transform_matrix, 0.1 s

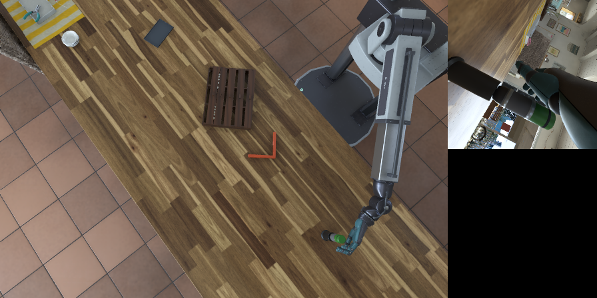R 724 484 139, 84 -47 -27, 48 88 0, 0, tips 64 96 80, 23 89 110, 5 93 116, -13 86 110, -32 76 96. Base. Camera 1005 122 1434, -11 -17 -98, -79 61 -2
matrix: -0.234 0.484 0.843 0.724 0.128 0.875 -0.467 0.484 -0.964 -0.002 -0.267 0.139; gripper: 0.000; thumb: 0.064 0.096 0.080; index: 0.023 0.089 0.110; middle: 0.005 0.093 0.116; ring: -0.013 0.086 0.110; little: -0.032 0.076 0.096
base: 0.000 0.000 0.000

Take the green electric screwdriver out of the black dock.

matrix: -0.234 0.483 0.843 0.737 0.127 0.875 -0.466 0.464 -0.964 -0.002 -0.267 0.132; thumb: 0.065 0.095 0.079; ring: -0.013 0.087 0.110; little: -0.033 0.076 0.096
